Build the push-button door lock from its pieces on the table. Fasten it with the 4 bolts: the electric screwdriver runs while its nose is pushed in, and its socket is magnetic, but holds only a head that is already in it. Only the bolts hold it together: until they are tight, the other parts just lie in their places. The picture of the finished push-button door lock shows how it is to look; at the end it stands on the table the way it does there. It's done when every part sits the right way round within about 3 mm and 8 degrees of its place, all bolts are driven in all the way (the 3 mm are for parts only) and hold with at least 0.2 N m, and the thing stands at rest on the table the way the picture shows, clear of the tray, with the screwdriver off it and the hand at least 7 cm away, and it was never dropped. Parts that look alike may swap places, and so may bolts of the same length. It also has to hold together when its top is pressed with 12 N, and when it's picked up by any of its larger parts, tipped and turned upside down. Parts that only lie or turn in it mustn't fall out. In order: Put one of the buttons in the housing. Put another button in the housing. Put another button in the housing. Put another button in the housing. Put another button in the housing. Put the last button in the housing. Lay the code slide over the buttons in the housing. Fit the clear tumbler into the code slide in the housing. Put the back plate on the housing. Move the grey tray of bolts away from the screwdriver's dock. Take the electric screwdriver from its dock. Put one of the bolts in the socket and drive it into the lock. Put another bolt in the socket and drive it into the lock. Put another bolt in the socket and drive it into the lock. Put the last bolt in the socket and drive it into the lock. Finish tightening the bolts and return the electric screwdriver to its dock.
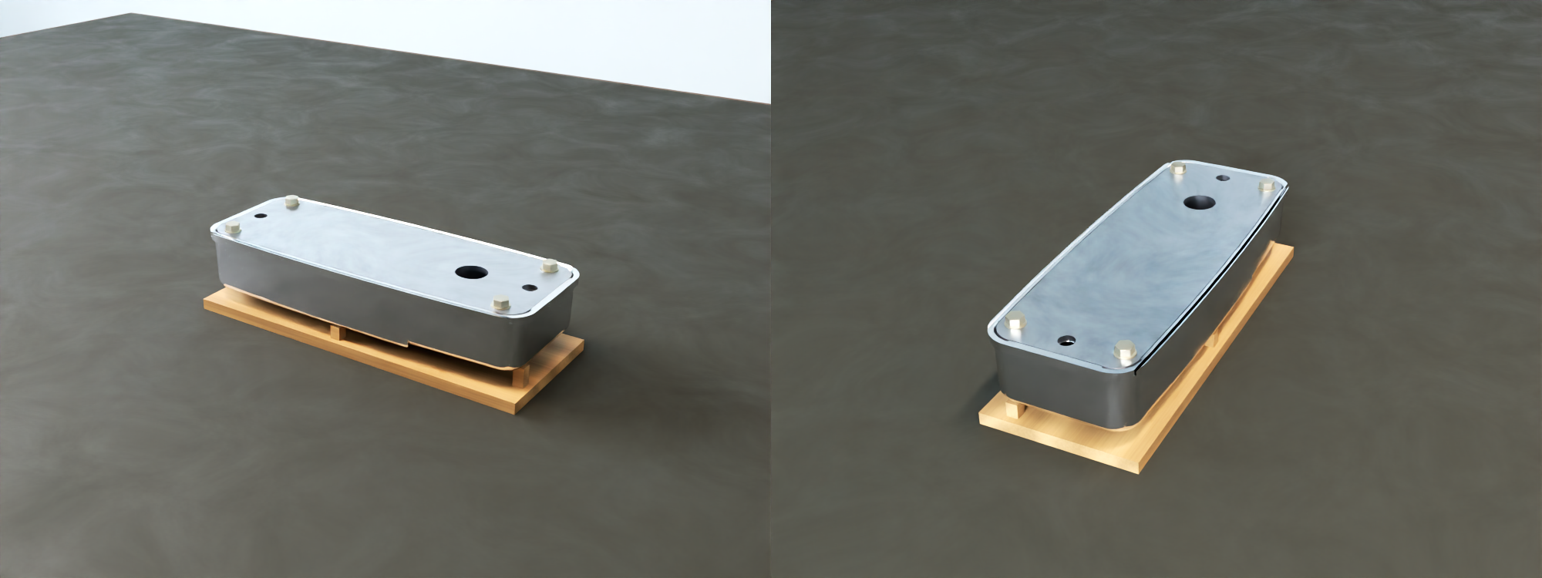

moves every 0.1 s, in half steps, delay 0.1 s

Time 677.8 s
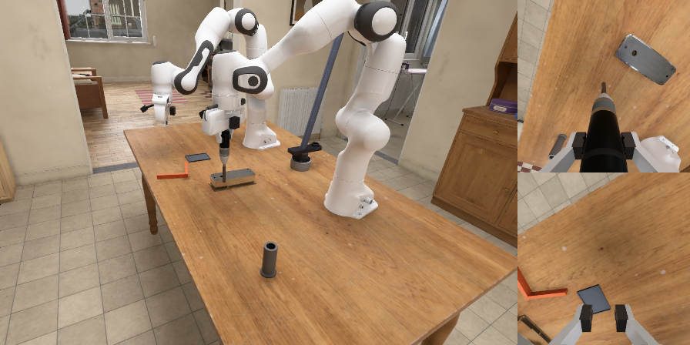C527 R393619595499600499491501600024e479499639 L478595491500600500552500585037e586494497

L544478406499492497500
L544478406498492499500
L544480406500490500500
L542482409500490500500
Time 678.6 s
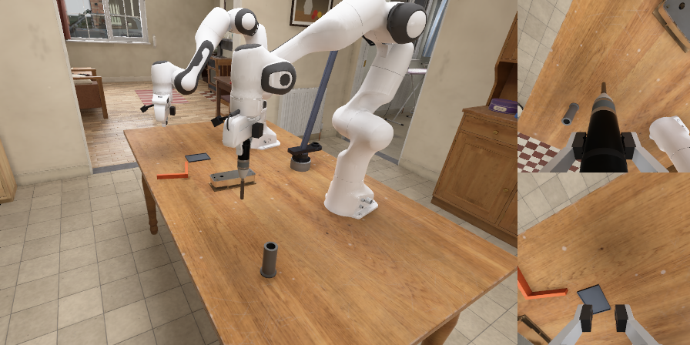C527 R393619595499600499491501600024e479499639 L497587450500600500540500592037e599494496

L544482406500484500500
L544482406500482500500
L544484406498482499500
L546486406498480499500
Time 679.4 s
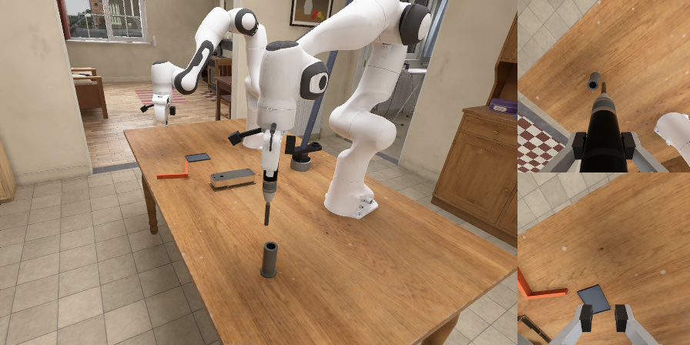C527 R393619595499600499491500600024e479499639 L515583411500600500509500600037e597494491

L514522460498474499500
L510522476499482502500
L504512491499490502500
L501504498
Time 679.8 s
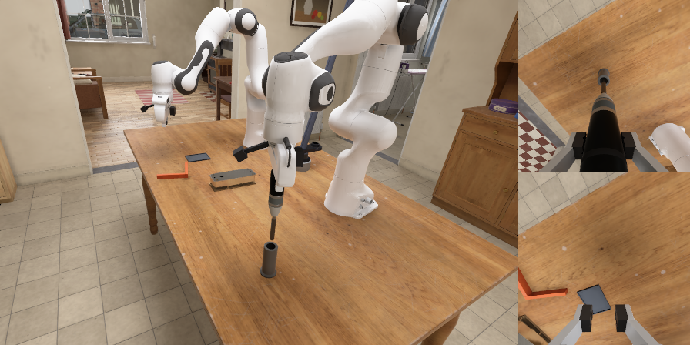C527 R393619595499600499491500600024e479499639 L519588403500600499492501600037e593494487

hold
hold
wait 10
L500504500
L500516500
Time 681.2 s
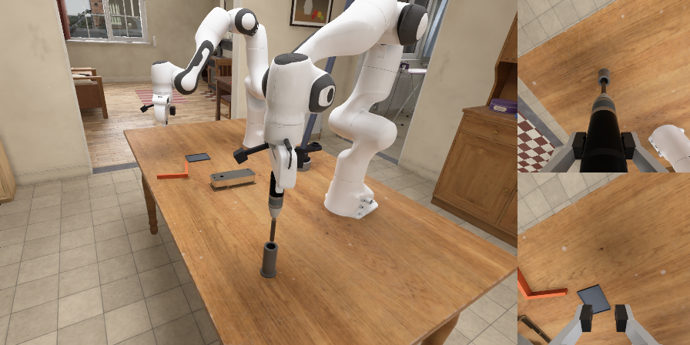C527 R393619595499600499491501600024e479499639 L518588403500600499491501600037e593494487

L502530501
L502542501
L502552501
L502558501
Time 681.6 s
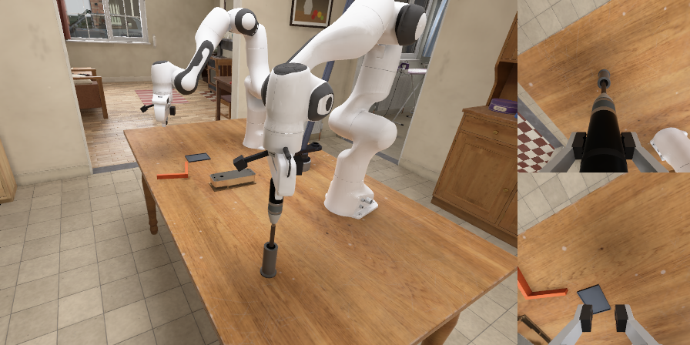C527 R393619595499600499491500600024e479499639 L519594403500600499491501600037e591494486

L500556500
L500550500
L500540500
L500530500
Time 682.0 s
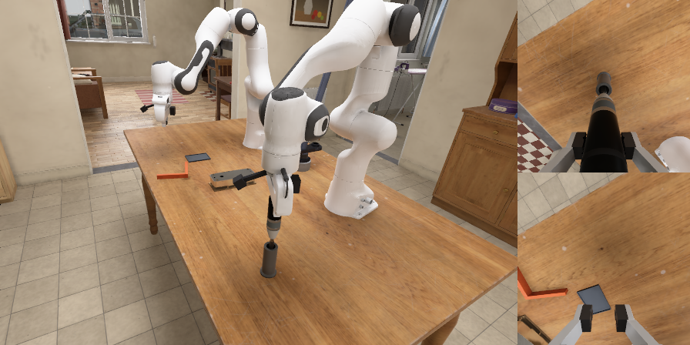C527 R393619595499600499491500600024e479499639 L519606403500600499491501600037e585495482

L500518500
L500506500
hold
hold
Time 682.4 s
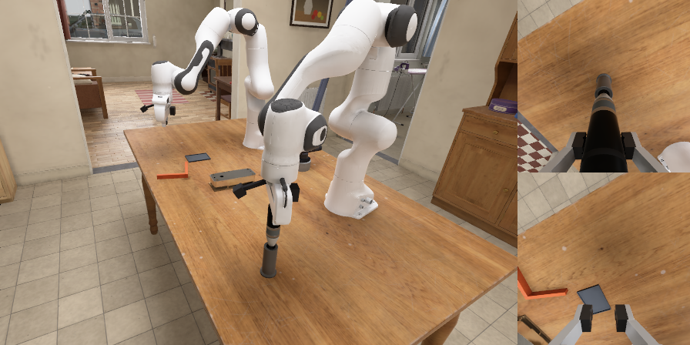C527 R393619595499600499491500600024e479499639 L519611404500600499491501600037e583496480

hold
L500498500
L499504502
L499508502
L499510502
L498508499
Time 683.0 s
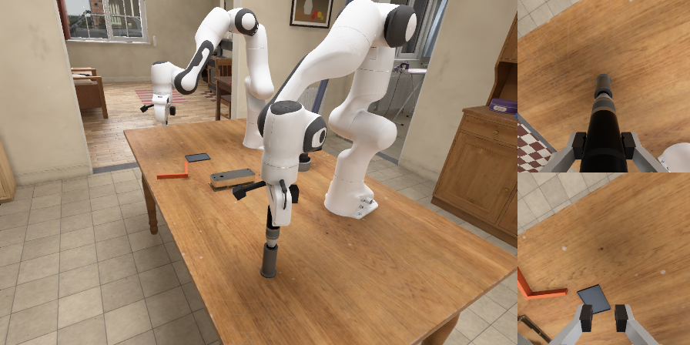C527 R393619595499600499491500600024e479499639 L519613404500600499491501600037e582496480

L498508499
L500508500
L500510500
L500510500
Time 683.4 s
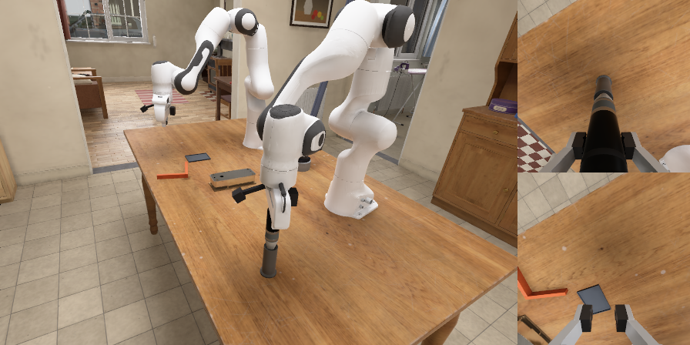C527 R393619595499600499491500600024e479499639 L518615404500600499491501600037e581497479

hold
L500498500
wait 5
L499498502500500500525
L499500502
hold
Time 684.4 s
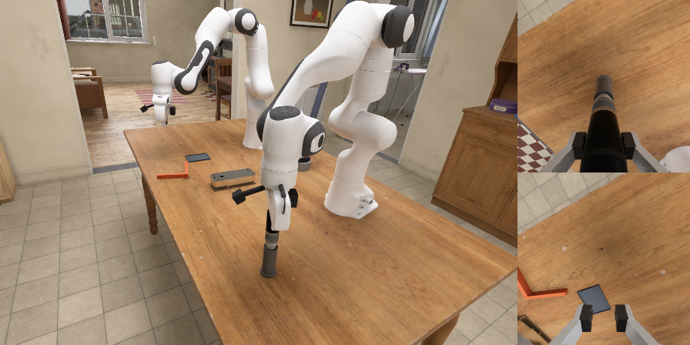C527 R393619595499600499491501600024e479499639 L518615404500600499491501600037e580497478

hold
hold
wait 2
L500494500
L500480500
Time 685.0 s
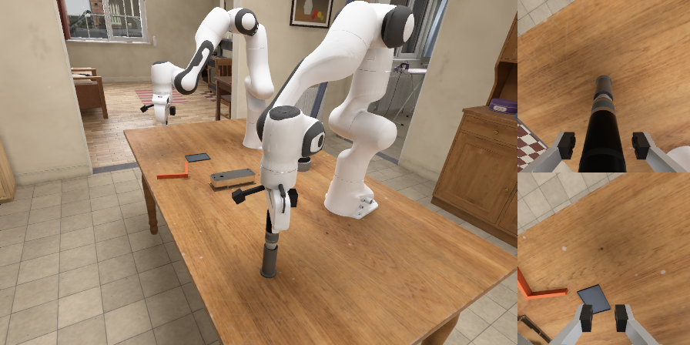C527 R393619595499600499491501600024e479499639 L518615404500600499491501600062e580497478

L501466498
L501458498
L500452500
L497448501
